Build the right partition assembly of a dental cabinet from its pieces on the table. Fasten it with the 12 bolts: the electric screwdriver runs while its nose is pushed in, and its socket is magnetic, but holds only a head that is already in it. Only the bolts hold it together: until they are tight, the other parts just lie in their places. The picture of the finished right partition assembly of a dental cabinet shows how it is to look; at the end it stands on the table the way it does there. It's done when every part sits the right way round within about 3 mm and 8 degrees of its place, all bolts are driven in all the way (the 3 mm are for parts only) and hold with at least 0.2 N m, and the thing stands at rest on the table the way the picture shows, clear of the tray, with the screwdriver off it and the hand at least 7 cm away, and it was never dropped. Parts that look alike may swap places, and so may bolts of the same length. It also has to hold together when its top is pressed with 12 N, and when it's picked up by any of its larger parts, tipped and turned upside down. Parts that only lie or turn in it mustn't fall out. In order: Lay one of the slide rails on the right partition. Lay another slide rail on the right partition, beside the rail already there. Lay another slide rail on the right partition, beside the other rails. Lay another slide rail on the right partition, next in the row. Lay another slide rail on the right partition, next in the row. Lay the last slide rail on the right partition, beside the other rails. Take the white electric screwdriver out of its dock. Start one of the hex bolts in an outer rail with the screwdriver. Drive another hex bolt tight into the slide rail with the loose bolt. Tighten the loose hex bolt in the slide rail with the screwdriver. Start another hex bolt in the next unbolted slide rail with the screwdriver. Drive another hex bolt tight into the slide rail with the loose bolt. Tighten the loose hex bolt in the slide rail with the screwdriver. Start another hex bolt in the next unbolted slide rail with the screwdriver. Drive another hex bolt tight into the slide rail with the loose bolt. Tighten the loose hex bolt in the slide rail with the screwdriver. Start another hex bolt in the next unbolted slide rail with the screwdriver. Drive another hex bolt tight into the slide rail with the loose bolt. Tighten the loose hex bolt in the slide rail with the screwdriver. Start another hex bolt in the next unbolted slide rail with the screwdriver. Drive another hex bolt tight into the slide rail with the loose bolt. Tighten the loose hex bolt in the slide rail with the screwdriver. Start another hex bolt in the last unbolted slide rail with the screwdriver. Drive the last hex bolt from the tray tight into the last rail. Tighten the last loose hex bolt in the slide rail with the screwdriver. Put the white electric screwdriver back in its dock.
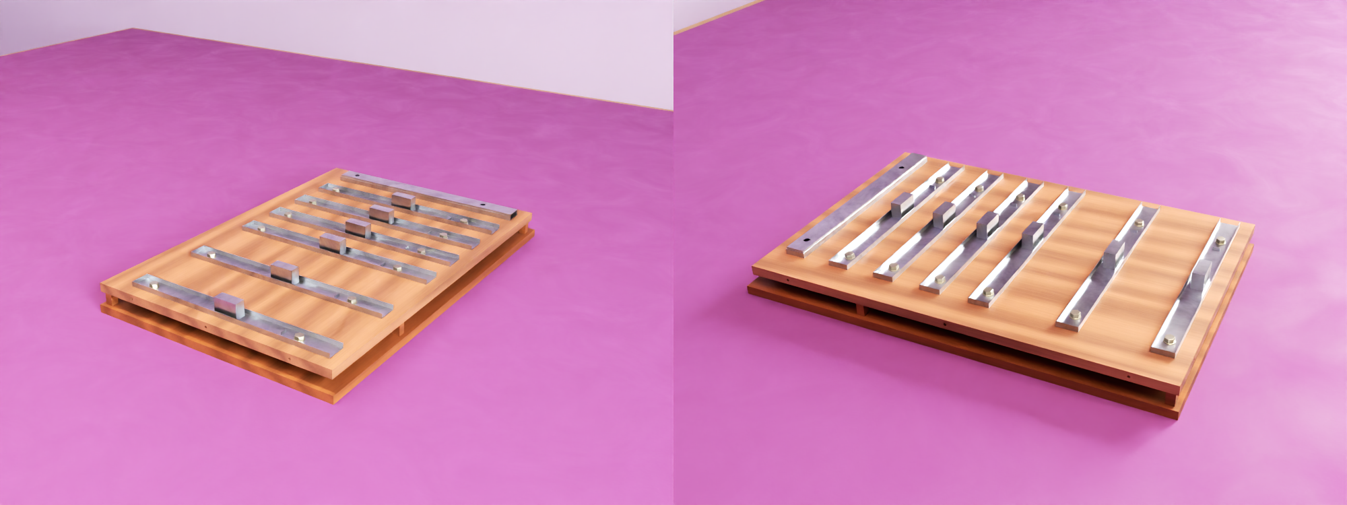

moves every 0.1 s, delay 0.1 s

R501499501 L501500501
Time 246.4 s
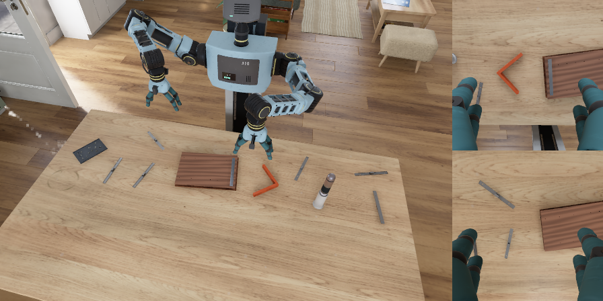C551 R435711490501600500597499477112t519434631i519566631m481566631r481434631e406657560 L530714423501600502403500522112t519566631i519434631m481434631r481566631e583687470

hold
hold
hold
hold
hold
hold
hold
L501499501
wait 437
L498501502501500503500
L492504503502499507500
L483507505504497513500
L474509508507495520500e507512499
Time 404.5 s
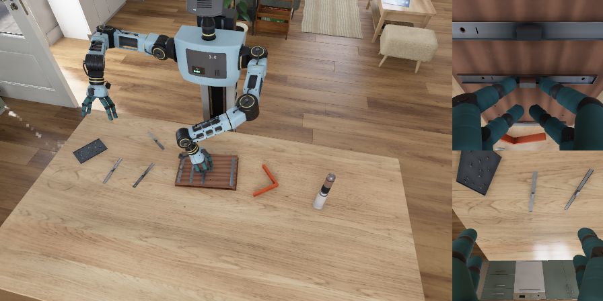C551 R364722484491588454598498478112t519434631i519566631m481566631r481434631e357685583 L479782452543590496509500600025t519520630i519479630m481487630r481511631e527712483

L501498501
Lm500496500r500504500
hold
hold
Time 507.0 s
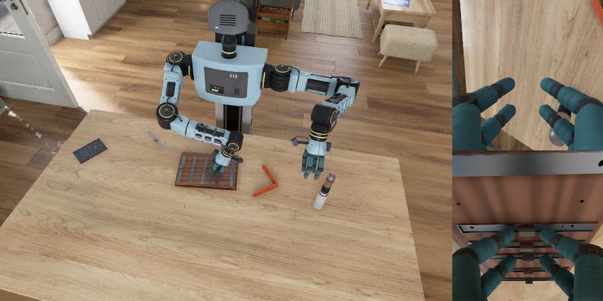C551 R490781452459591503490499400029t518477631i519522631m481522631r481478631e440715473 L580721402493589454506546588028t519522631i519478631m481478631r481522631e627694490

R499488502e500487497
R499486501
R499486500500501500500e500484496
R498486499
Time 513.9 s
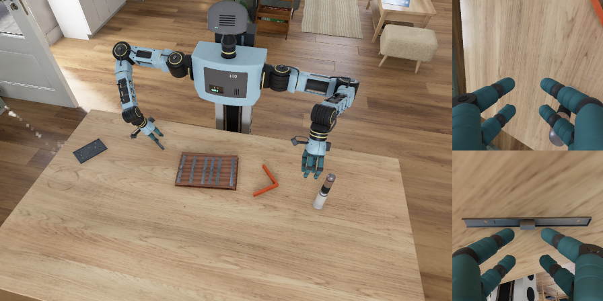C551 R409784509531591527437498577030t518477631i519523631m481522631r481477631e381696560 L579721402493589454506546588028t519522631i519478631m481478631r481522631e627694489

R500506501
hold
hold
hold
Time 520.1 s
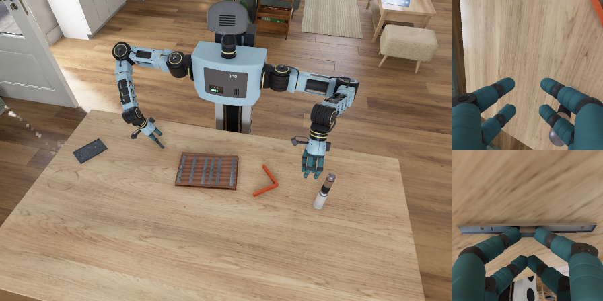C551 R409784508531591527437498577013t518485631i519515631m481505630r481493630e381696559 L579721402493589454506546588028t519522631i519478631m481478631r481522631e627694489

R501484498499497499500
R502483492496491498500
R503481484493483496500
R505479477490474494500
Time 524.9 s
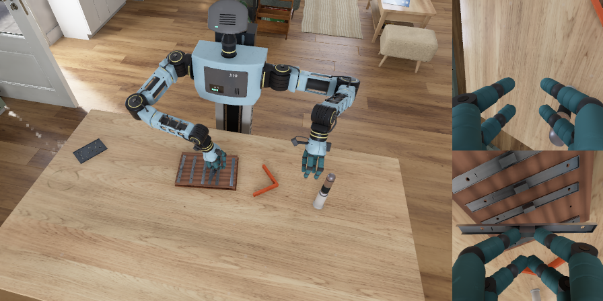C551 R495769449539592500537485592013t518485631i519514631m481505630r481493630e408713485 L580721402493589454506546588028t519522631i519478631m481478631r481522631e627693490

R512513514488474499500
R507508510492483499500
hold
R501501503
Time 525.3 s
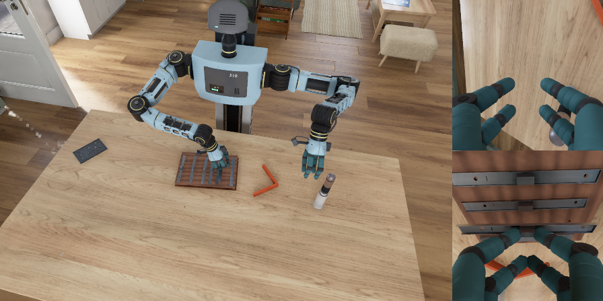C551 R499774453540592499509497600013t518485631i519514631m481505630r481493630e409715485 L580721402493589454506546588028t519522631i519478631m481478631r481522631e627693490

Re500497498
hold
hold
hold
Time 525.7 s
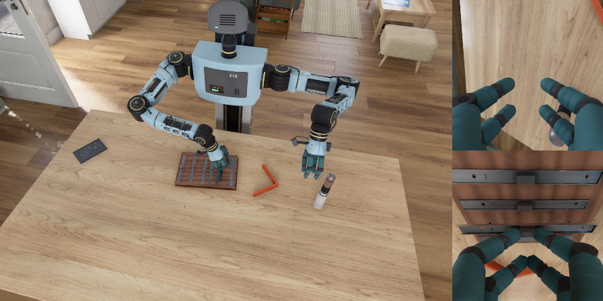C551 R500774453541591499508498600013t518485631i519514631m481505630r481493630e409715485 L580721402493589454506546588028t519522631i519478631m481478631r481522631e627693490

hold
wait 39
R503502500
R510508499
R514512498
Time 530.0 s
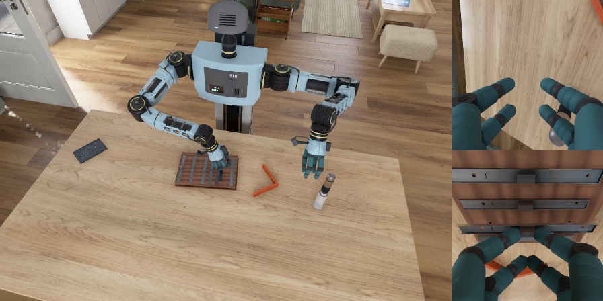C551 R500774453541591499508497600013t518485631i519514631m481505630r481493630e409715485 L580721402493589454506546588028t519522631i519478631m481478631r481522631e627694490

R512514498
R508513500
R503510501
R500506501
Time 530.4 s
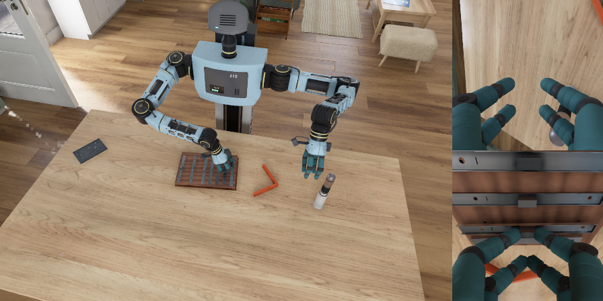C551 R504779452541591499508497600013t518485631i519514631m481505630r481493630e413717483 L580721402493589454506546588028t519522631i519478631m481478631r481522631e627694490

R499504501
R499503501
R499503501
R499503501
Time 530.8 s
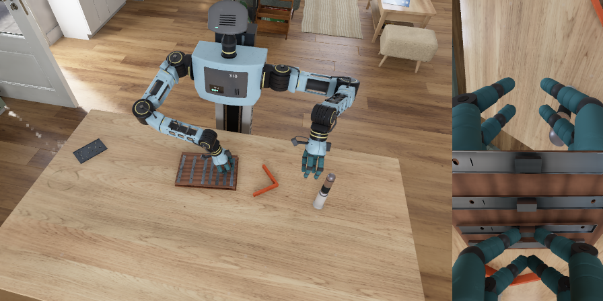C551 R504781452541591499508497600013t518485631i519514631m481505630r481493630e414718483 L580721402493589454506546588028t519522631i519478631m481478631r481522631e627694490

hold
hold
hold
hold
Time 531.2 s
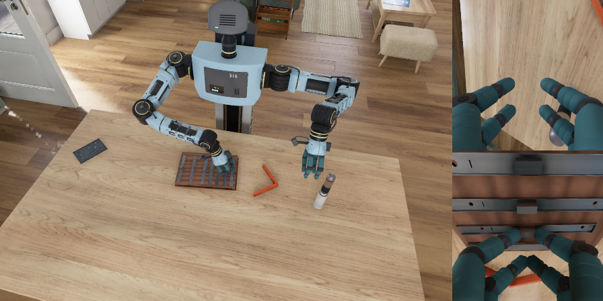C551 R504781452541591499508498600014t518485631i519515631m481506630r481493630e414718483 L580721402493589454506546588028t519522631i519478631m481478631r481522631e627694490

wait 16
Rt500505498i500492497m500494497r500506497
Rt500501499i500498499m500498499r500502499
Rt500499500i500501500m500501500r500499500
Rt500498500i500502500m500502500r500498500
hold
Rt500497500i500503500m500503500r500497500
hold
hold
Rt500496500i500503500m500508500r500493500
R500499501t500496500m500508500r500493500
Rm500507500
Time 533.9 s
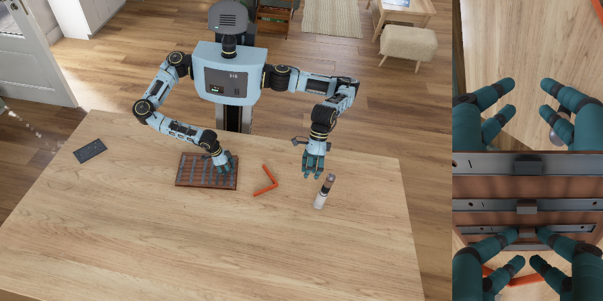C551 R504781452541591499508498600022t518481631i519519631m481511631r481488630e414718483 L580721402493589454506546588028t519522631i519478631m481478631r481522631e627694490

Rt500499500m500504500r500496500
Rm500504500r500496500
R499498501t500502500
Rt500499500i500502500m500505500r500496501
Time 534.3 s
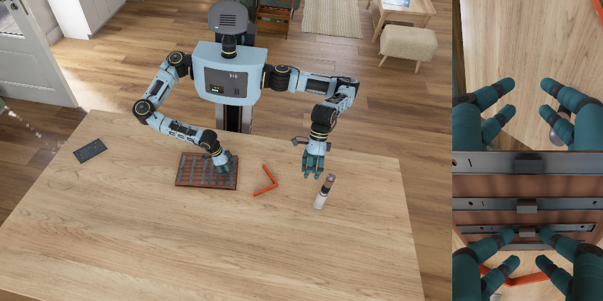C551 R504781452541591499508497600027t518478631i519521631m481518631r481482631e414718483 L580721402493589454506546588028t519522631i519478631m481478631r481522631e627694490

Rt500499500
Rt500499500
hold
Rr500499500
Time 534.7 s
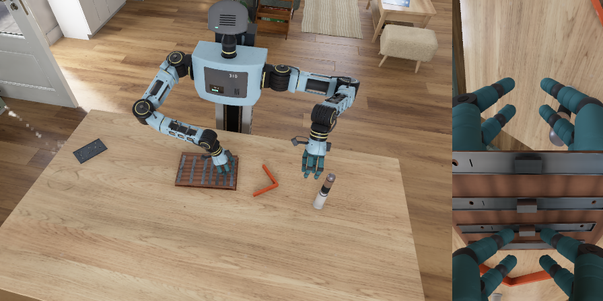C551 R504781452541591499508498600029t518477631i519522631m481523631r481478631e414718483 L580721402493589454506546588028t519522631i519478631m481478631r481522631e627694490

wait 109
R500495501
R500491501
R499487501
R499485501
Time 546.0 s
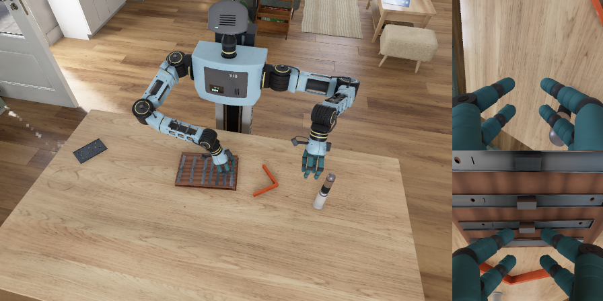C551 R504779452541591499508498600029t518477631i519522631m481523631r481478631e414718483 L580721402493589454506546588028t519522631i519478631m481478631r481522631e627694490

R500484502501501499500
R501484504502502498500
R504485510507507496500
R507486517512513493500
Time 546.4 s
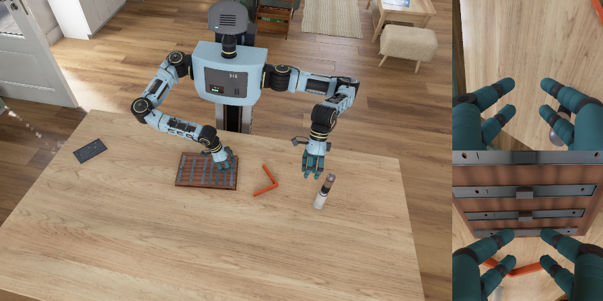C551 R504774453542591500510496599029t518477631i519522631m481523631r481478631e413716483 L580721402492589454506546588028t519522631i519478631m481478631r481522631e627694490

R511487523519520489500
R514487525523525487500t500497500i500504500m500503500r500496500
R516487524526527486500t500485500i500516500m500515500r500484500
R518488520528527486500t500480500i500520500m500520500r500480500e496514509
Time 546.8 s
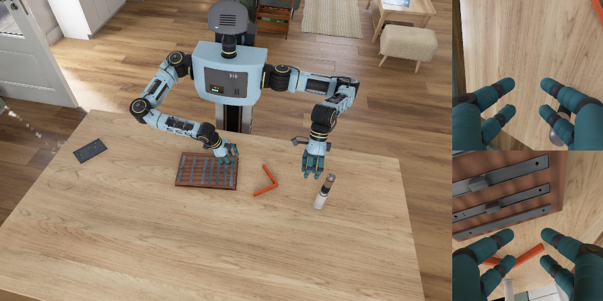C551 R509770460553585507530473592032t518476631i519524631m481524631r481476631e411718485 L580721402492589454506546588028t519522631i519478631m481478631r481522631e627694490

R519489516529527486500
R519489512530526487500
R519489507531526487500
R518490504531525487500
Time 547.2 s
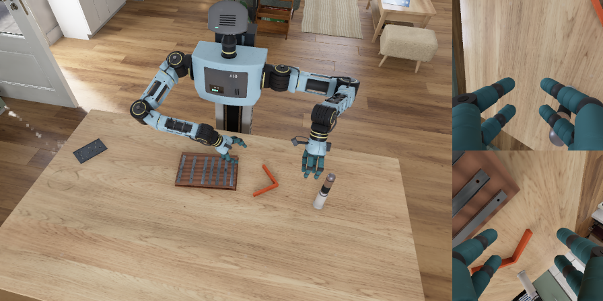C551 R516765465568572514549441564068t518457631i519542631m481542631r481458631e410723488 L580721402492589454506546588028t519522631i519478631m481478631r481522631e627694490

R518491500532525487500
R518492497532524488500
R518493493533524488500
R517493490533523489500e509515505
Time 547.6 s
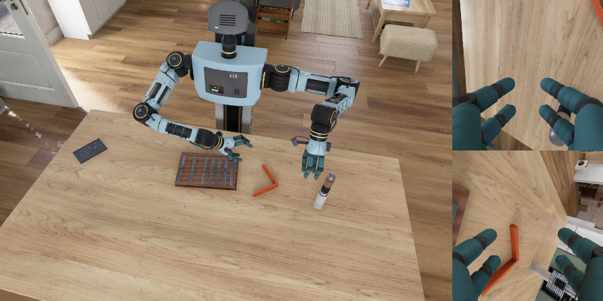C551 R523762465582555516552417523069t518457631i519543631m481543631r481457631e411729491 L580721402493589454506546588028t519522631i519478631m481478631r481522631e627694490

R516493486534522489500
R515493483534521489500
R515494481535521488500
R514495479535521488500
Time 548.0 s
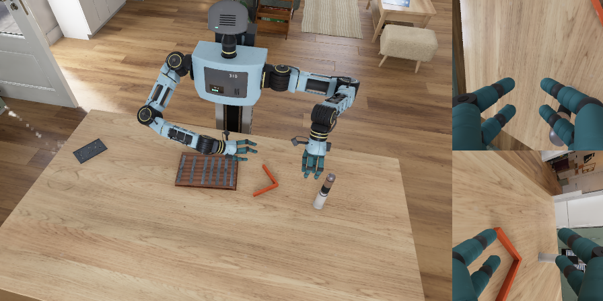C551 R529759460591539513541412476069t518457631i519543631m481543631r481457631e414735492 L580721402493589454506546588028t519522631i519478631m481478631r481522631e627694490

R513496476535520488500e515515504
R512497473535519488500
R511497471535518488500
R509497469536518488500
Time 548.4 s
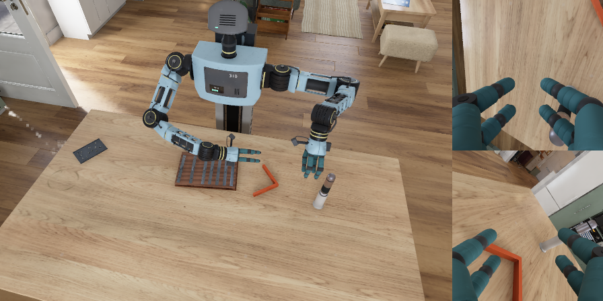C551 R534757451597522504520427435069t518457631i519543631m481543631r481457631e419740494 L580721402493589454506546588028t519522631i519478631m481478631r481522631e627694490

R507497467536517488500
R505497465537517487500
R504498464536516487500e520507499
R502499463536515487500
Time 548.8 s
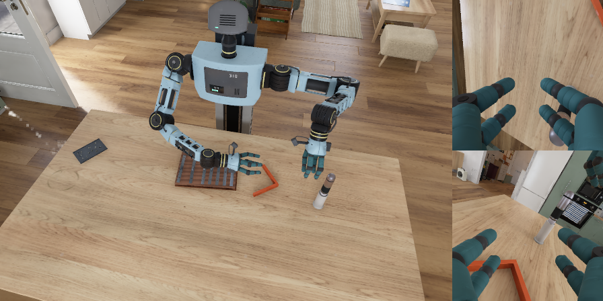C551 R537755438599509492496460408069t518457631i519543631m481543631r481457631e426744495 L580721402493589454506546588028t519522631i519478631m481478631r481522631e627694490

R501499466531513488500
R500499472525511490500
R499499482516507493500
R499499491509504496500
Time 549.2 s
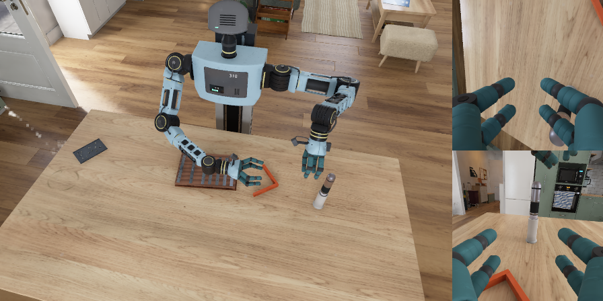C551 R537755426598501480480495402069t518457631i519543631m481543631r481457631e432745494 L580721402493589454506546588028t519522631i519478631m481478631r481522631e627694490

hold
R499499500
hold
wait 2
B500502500
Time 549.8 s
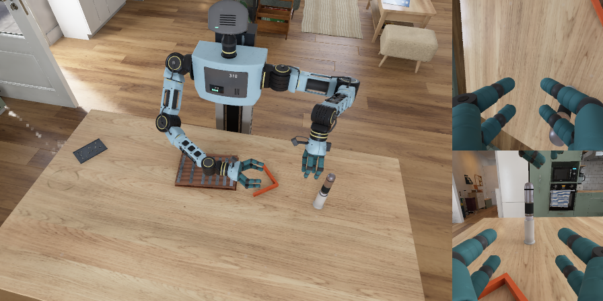C551 R537755425597500478478501403069t518457631i519543631m481543631r481457631e433746494 L580721402493589454506546588028t519522631i519478631m481478631r481522631e627694490

B500509500
B500520500
B500532500
B500542500
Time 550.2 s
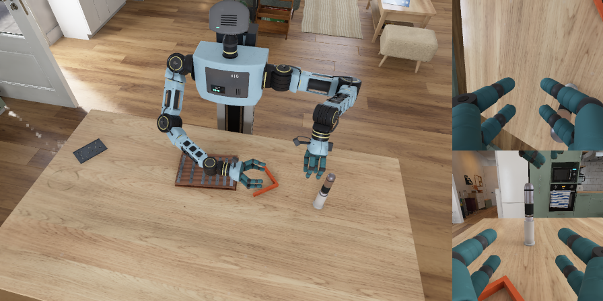C551 R540755424597500478478501403069t518457631i519543631m481543631r481457631e438746493 L582720401493589454506546588028t519522631i519478631m481478631r481522631e631694489

B499549500
B499553500
B500553499
B500551499
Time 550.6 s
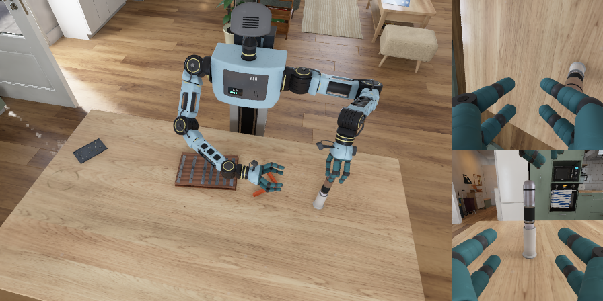C551 R561755419597500478478501403069t518457631i519543631m481543631r481457631e458746489 L604721397492589454506546588028t519522631i519478631m481478631r481522631e651694485

B500546500
B500539500
B500529500
B499517500
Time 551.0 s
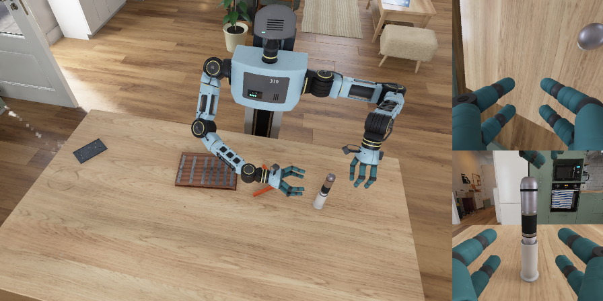C551 R582755415597500478478501403069t518457631i519543631m481543631r481457631e477746484 L624721392492589454506546588028t519522631i519478631m481478631r481522631e671694480

hold
hold
hold
hold
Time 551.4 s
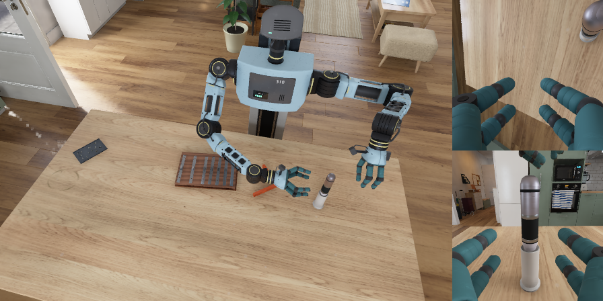C551 R585755414597500477478501403069t518457631i519543631m481543631r481457631e481746484 L628721391493589454506546588028t519522631i519478631m481478631r481522631e675693479

hold
hold
hold
hold
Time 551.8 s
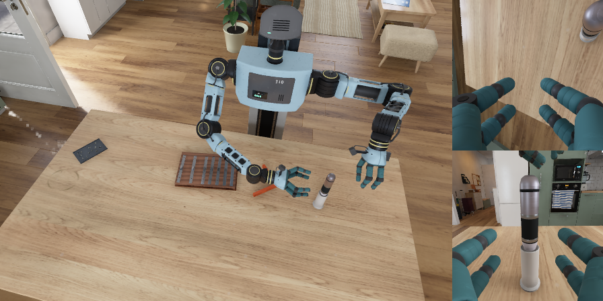C551 R586755414597500478478501403069t518457631i519543631m481543631r481457631e482746483 L628721391492589454506546588028t519522631i519478631m481478631r481522631e675694479

hold
hold
hold
hold
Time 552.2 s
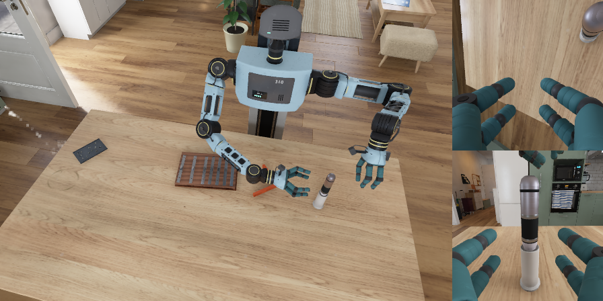C551 R585755414597500478478501403069t518457631i519543631m481543631r481457631e482746484 L628721391492589454506546588028t519522631i519478631m481478631r481522631e675694479

hold
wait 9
R501499501t500502500i500498500m500498500r500502500
R510499498t500504500i500494500m500493500r500506500
R521499495t500509499i500486499m500485499r500514499
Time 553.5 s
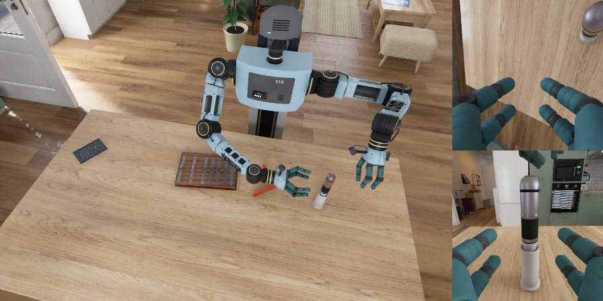C551 R586755414597500478478501403068t518458631i519542631m481542631r481458631e482746483 L628721391492589454506546588028t519522631i519478631m481478631r481522631e675694479

R531499492t500517498i500476496m500475496r500524496
R535499491t500521496i500471493m500471493r500529493
R532499492t500520496i500475493m500475493r500525493
R526499495t500496502i500509502m500509503r500491502
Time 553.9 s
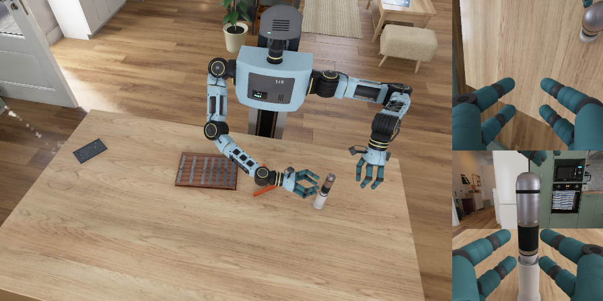C551 R595755411598500478478501402024t518477628i519517628m481517627r481483628e491745481 L628721391492589454506546588028t519522631i519478631m481478631r481522631e675694479

R519499497
R513499499t500491503i500516505m500516505r500484505
R509499499t500497501i500508502m500508502r500492502
R506499499i500502500r500498500
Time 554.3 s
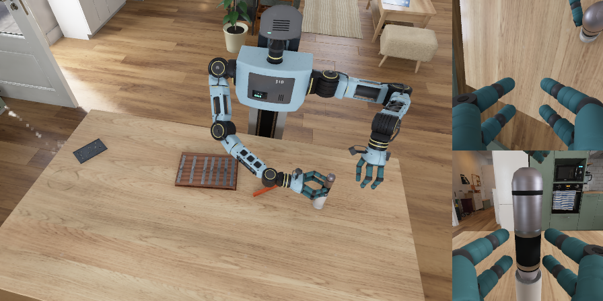C551 R602755410597500478478501403040t518471631i519528631m481527631r481473631e499743479 L628721391492589454506546588028t519522631i519478631m481478631r481522631e675694479

R505499500499500499500i500501500m500501500r500499500
R503499500
R502499501
R501499501500500500500
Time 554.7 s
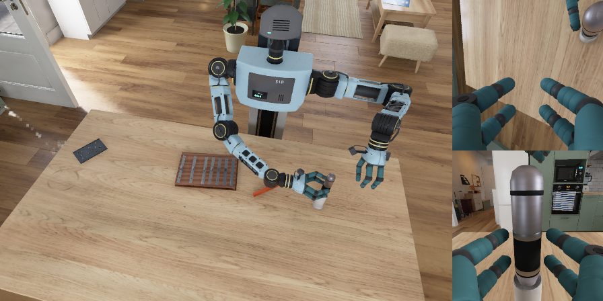C551 R604755409597499478478500402042t518471631i519529631m481528631r481471631e502743479 L628721391492589454506546588028t519522631i519478631m481478631r481522631e675694479

hold
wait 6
Rt500503500i500498500m500498500r500502500
Rt500505500i500495500m500495500r500505500
Rt500505500
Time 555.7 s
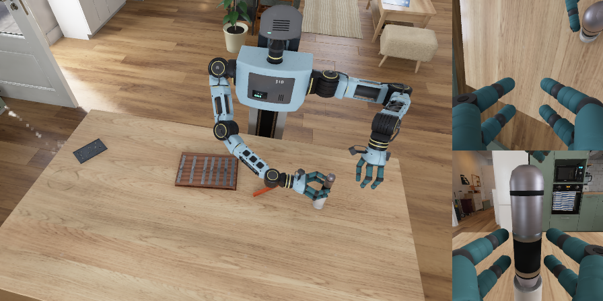C551 R604755409598499478478500402041t518472631i519529631m481528631r481471631e502743479 L628721391492589454506546588028t519522631i519478631m481478631r481522631e675694479

Rt500505500i500495500m500495500r500505500
Rt500505500i500496500m500495500r500504500
Rt500505500i500496500m500495500r500504500
Rt500502500i500499500m500499500r500501500
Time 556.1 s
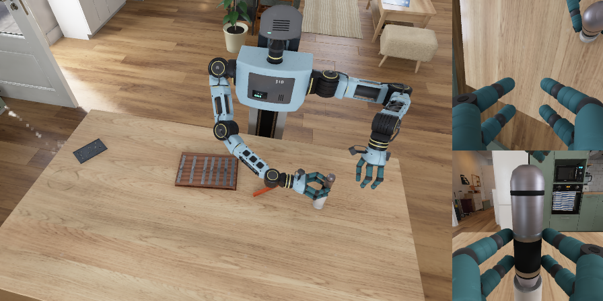C551 R604755409598499478478500402030t518477631i519524631m481523631r481476631e502743479 L628721391492589454506546588028t519522631i519478631m481478631r481522631e675694479

Rt500504498i500493498m500493498r500506498
Rt500507497i500489497m500489496r500510497
hold
Rm500490497
